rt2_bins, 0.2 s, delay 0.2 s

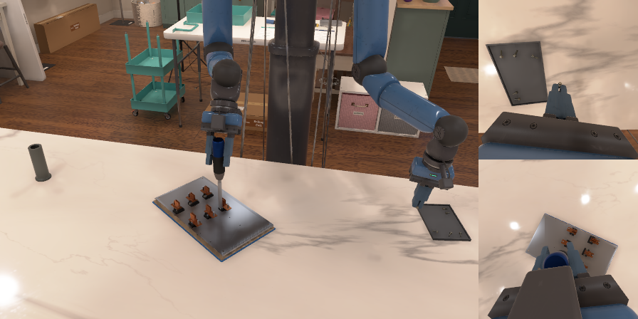R 481 -107 180, 52 2 -86, 0 -100 -2, 35. L 365 413 59, -5 -11 -99, -4 -99 12, 3. Camera 1369 166 747, -83 -20 -52, -24 97 0

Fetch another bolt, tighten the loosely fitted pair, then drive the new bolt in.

0 128 129 128 128 128 128 254 131 92 131 110 106 101 240
